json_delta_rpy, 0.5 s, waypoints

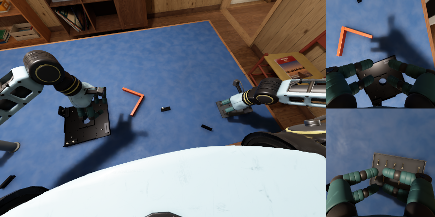R 322 -392 803, 27 5 -96, 14 -99 -1, 6, tips 19 -11 109, 19 11 109, -19 11 109, -19 -11 109. L 383 175 910, -7 -20 -98, -94 33 0, 26, tips 19 21 109, 19 -21 109, -19 -21 109, -19 21 109. Base. Camera 113 -15 1359, 43 -10 -90, -22 -97 0

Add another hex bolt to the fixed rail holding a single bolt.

{"right": {"position": {"x": -9.3, "y": -34.7, "z": -1.4}, "rotation": {"roll": -0.8, "pitch": 4.0, "yaw": -12.1}, "thumb": {"thumb_x": 0.0, "thumb_y": 0.5, "thumb_z": 0.3}, "index": {"index_x": 0.0, "index_y": 0.0, "index_z": 0.4}, "middle": {"middle_x": 0.0, "middle_y": 0.0, "middle_z": 0.4}, "ring": {"ring_x": 0.0, "ring_y": -0.2, "ring_z": 0.2}}, "left": {"position": {"x": 0.1, "y": 0.0, "z": 0.0}, "thumb": {"thumb_x": 0.0, "thumb_y": 0.0, "thumb_z": -0.1}, "index": {"index_x": 0.0, "index_y": -0.1, "index_z": -0.1}, "middle": {"middle_x": 0.0, "middle_y": -0.1, "middle_z": -0.1}, "ring": {"ring_x": 0.0, "ring_y": -0.4, "ring_z": -0.1}}}
